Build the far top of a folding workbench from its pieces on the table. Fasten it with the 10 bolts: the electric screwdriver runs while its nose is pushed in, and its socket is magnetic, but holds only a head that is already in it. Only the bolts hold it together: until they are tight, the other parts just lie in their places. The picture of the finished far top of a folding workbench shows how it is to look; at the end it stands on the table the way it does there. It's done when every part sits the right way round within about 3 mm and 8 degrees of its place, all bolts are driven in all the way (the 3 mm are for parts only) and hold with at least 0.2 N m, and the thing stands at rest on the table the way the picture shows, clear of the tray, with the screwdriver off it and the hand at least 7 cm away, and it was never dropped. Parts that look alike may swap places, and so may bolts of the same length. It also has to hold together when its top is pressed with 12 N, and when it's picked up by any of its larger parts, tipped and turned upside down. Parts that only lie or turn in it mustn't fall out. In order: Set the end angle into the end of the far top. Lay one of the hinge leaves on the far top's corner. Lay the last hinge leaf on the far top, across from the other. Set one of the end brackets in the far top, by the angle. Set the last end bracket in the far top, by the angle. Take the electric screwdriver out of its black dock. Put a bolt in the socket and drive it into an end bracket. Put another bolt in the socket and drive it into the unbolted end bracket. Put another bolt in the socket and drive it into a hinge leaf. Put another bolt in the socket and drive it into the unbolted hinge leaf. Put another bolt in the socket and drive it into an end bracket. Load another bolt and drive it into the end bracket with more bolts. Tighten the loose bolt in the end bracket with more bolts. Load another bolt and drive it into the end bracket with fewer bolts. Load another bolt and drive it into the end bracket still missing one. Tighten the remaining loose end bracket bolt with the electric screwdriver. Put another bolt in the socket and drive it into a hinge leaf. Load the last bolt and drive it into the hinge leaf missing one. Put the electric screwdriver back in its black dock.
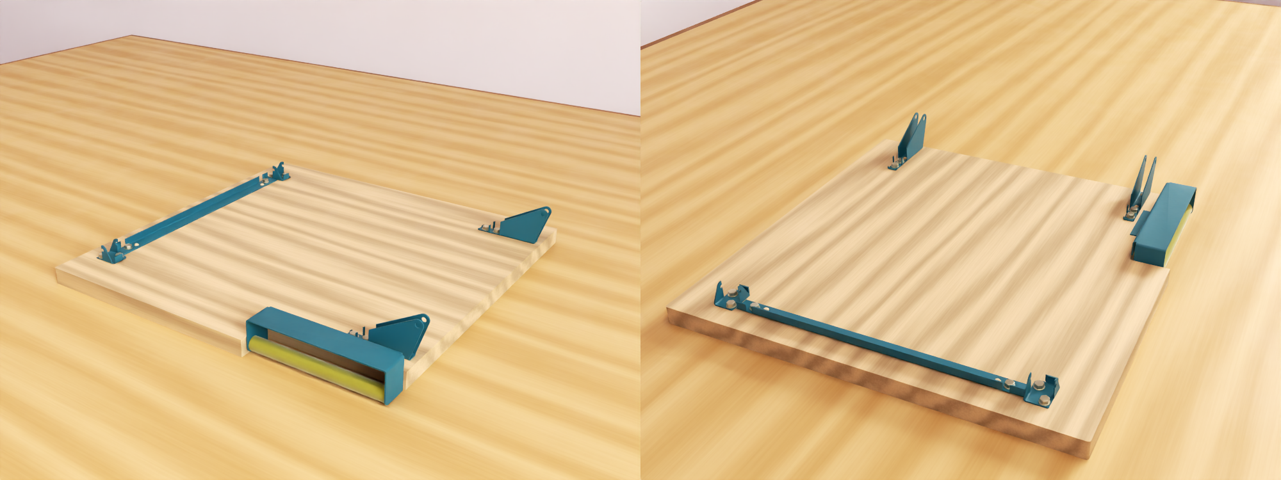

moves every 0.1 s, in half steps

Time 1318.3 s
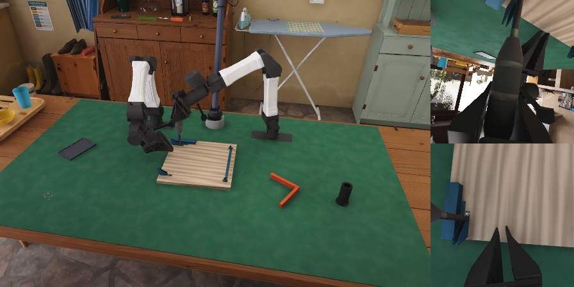C535 R452717547551586502508497400012 L451689561417552479526503403035

R504526501 L554602511507500458500
R500522502 L567622514509500449500
R499520504 L577634516512500444500
R497522507503498503500 L580640517512500442500
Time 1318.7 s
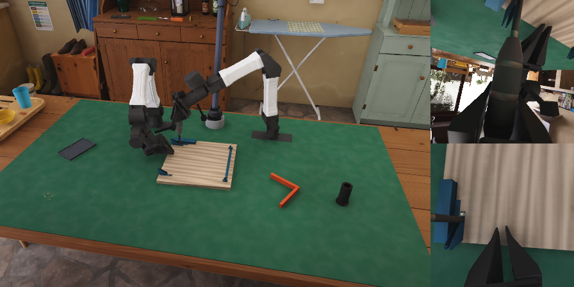C535 R452721547551586501507497400012 L451691561418553479526503404035

R496524509504498507500 L580644519512500442500
R488528509505500511500 L582642517
R482536512507500515500 L582642517
R483538514508498517500
